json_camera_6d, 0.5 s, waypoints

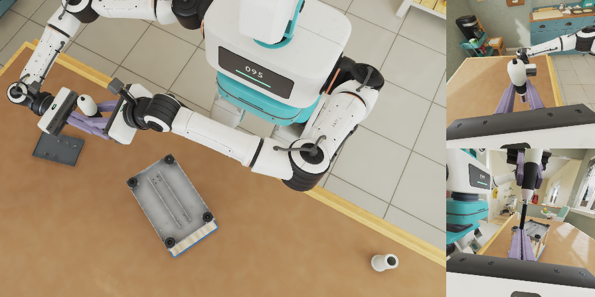R -324 -42 1073, 91 42 -4, -41 86 -31, 2. L -314 -82 950, -75 -4 66, 33 -89 32, 29. Base. Camera 1220, 0 -34 -94
{"right": {"position": [-0.324, -0.042, 1.073], "rotation": [0.095, -0.297, -0.950, -0.414, 0.856, -0.309], "gripper": 0.002}, "left": {"position": [-0.314, -0.082, 0.950], "rotation": [-0.574, -0.462, -0.676, 0.335, -0.886, 0.321], "gripper": 0.029}, "base": [0.000, 0.000, 0.000]}

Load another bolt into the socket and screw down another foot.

{"right": {"position": [-0.323, -0.039, 1.078], "rotation": [0.087, -0.301, -0.950, -0.411, 0.857, -0.309], "gripper": 0.000}, "left": {"position": [-0.314, -0.080, 0.953], "rotation": [-0.578, -0.466, -0.670, 0.335, -0.884, 0.326], "gripper": 0.000}, "base": [0.000, 0.000, 0.000]}
